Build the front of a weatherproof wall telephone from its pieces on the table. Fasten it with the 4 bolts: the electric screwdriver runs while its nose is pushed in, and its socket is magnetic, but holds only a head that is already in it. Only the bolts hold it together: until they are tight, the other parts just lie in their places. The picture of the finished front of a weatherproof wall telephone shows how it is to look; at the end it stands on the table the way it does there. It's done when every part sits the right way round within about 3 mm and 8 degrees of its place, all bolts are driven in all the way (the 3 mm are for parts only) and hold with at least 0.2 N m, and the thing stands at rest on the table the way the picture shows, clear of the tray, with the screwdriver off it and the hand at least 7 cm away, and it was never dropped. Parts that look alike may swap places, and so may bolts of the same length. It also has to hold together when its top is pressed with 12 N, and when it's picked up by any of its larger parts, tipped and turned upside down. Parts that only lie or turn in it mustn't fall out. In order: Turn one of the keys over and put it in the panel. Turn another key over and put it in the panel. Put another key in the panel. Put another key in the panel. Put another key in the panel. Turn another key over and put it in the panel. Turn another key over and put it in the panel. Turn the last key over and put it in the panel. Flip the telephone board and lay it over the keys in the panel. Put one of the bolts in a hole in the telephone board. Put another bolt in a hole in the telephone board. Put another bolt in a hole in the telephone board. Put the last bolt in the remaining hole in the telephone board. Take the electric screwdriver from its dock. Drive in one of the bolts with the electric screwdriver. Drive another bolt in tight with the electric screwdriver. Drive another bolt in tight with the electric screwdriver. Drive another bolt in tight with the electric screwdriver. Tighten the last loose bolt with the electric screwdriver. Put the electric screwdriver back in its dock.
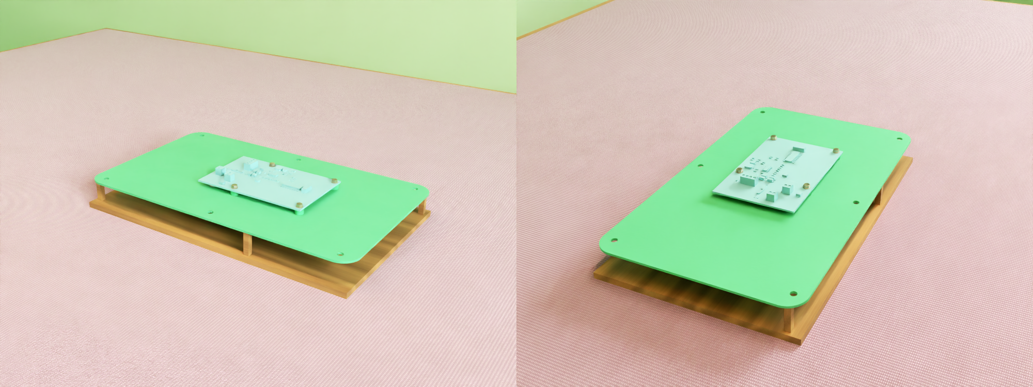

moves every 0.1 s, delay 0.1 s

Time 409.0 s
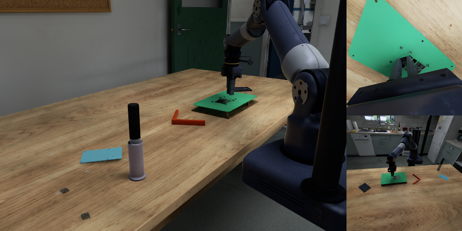C519 R566590582500600499509499400016e580498506

R494501490500547500500
R494503488500542500500
R494505488500533500500
R495506490500522500500
R496506493500513500500
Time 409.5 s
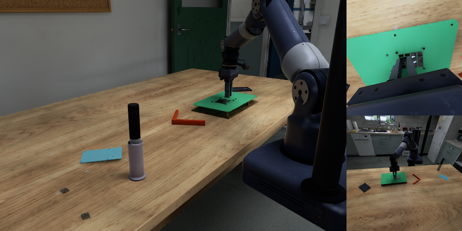C519 R563593577500600499443499418016e578495504

R498505495500506500500
R499503497
hold
hold
hold
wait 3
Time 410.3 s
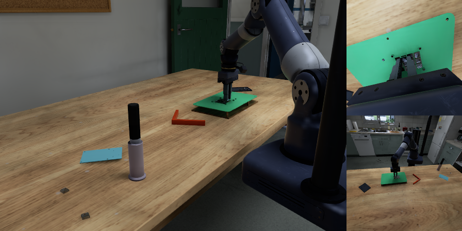C519 R562594576500600499438499421016e577495503

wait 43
R501501499500501500500
hold
R500502499
hold
R500501499
R501501499501500500500
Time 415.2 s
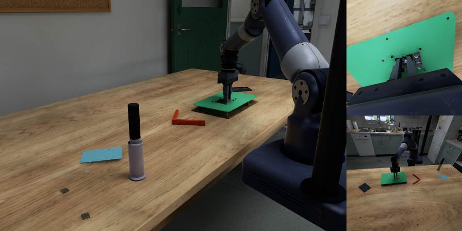C519 R562596575500600499438499422016e577495504

hold
R500500499
hold
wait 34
R501499500500500500505
hold
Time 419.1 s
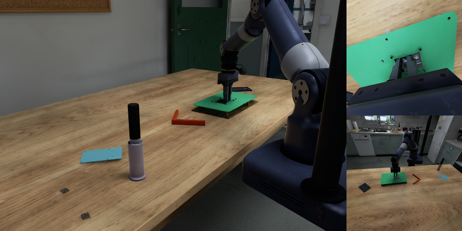C519 R562596575500600500438500422016e577495504

hold
hold
hold
R500499499
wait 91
R500496499
R499491498500499500500
R498484496500497500500
